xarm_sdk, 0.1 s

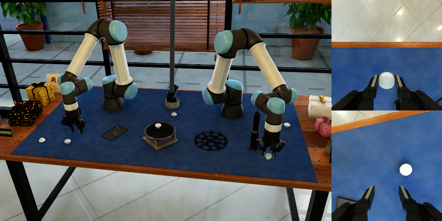R 526 -482 851, 0 0 -100, -19 -98 0, 53. L 629 602 866, -1 -1 -100, 0 -100 1, 36. Camera 2000 385 1867, -85 -19 -49, -19 98 -4
right.set_servo_cartesian([526.4, -481.7, 851.2, 180.0, 0.1, -11.2])
right.set_gripper_position(524)
left.set_servo_cartesian([628.9, 602.3, 865.9, 179.6, 0.4, 0.0])
left.set_gripper_position(353)

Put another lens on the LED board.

right.set_servo_cartesian([536.9, -522.1, 845.2, 179.9, -0.4, -4.2])
left.set_servo_cartesian([641.9, 553.7, 877.9, 179.2, 0.2, 0.0])
left.set_gripper_position(196)
